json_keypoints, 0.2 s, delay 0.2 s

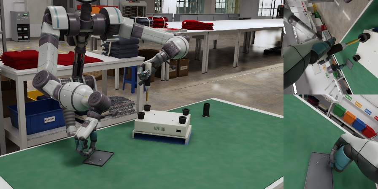R 910 -294 30, 6 3 -100, 39 -92 0, 0, tips 24 50 133, 28 65 135, 9 55 85. L 680 122 300, 66 -59 -46, 72 66 20, 0, tips 85 -118 98, 31 -51 100, 7 -52 90. Base. Camera 2296 -789 715, -84 47 -26, 48 88 3
{"right": {"points": [901.7, -297.5, 150.0, 905.7, -284.7, 30.3, 913.4, -303.1, 30.3], "thumb": [23.9, 50.1, 133.1], "index": [27.7, 65.3, 135.4], "middle": [9.0, 54.8, 85.2]}, "left": {"points": [600.8, 192.9, 355.0, 687.7, 128.8, 301.8, 673.2, 115.7, 297.8], "thumb": [84.5, -117.8, 97.7], "index": [31.0, -51.1, 99.7], "middle": [6.9, -51.7, 90.0]}, "base": [0.0, 0.0, 0.000]}

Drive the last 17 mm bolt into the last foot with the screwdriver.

{"right": {"points": [901.5, -297.5, 150.2, 905.4, -284.5, 30.6, 913.3, -303.4, 30.5], "thumb": [24.8, 51.5, 132.6], "index": [27.8, 63.4, 134.2], "middle": [8.9, 54.4, 85.5]}, "left": {"points": [601.3, 194.2, 350.7, 688.0, 130.3, 296.9, 673.5, 117.2, 292.9], "thumb": [82.9, -118.3, 98.4], "index": [31.5, -51.1, 93.1], "middle": [7.6, -53.0, 83.5]}, "base": [0.0, -0.1, 0.000]}
